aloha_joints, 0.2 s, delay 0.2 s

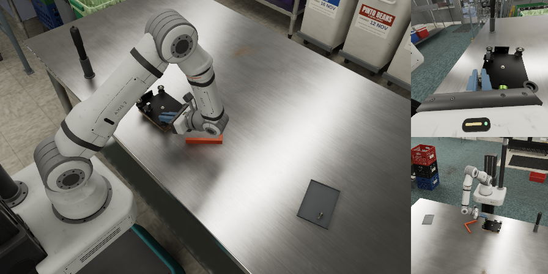R joints 13 49 118 59 76 14, 445 101 75, -24 90 -36, 97 24 -2, 8. Torso joints 460. Base. Camera -43 -594 923, 47 46 -75, 70 -72 -1
[0.224, 0.849, 2.053, 1.021, 1.324, 0.244, 0.07, 0.460, 0.000, 0.000, 0.000]

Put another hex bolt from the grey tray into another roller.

[0.228, 0.848, 2.058, 1.018, 1.324, 0.241, 0.00, 0.460, 0.000, 0.000, 0.000]
